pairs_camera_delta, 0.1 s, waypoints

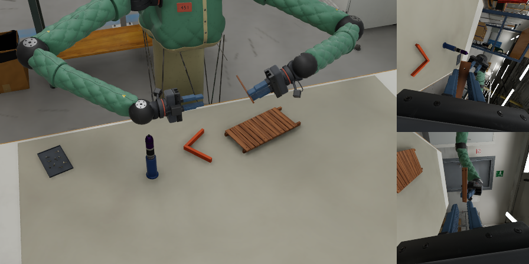R 5 -111 1662, 96 -20 21, -6 -84 -55, 19. L 191 -131 1667, -87 49 7, -37 -57 -74, 20. Base. Camera 1357, 1 -74 -68

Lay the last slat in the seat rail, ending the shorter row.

R: position x=-30 y=+9 z=+8 rotation rx=-5.2 ry=-2.5 rz=+2.4 grip=-6 | L: position x=+20 y=+0 z=+25 rotation rx=+2.5 ry=+3.1 rz=-3.8 grip=-4 | base forward=+0 left=-1 turn_left=+0.0
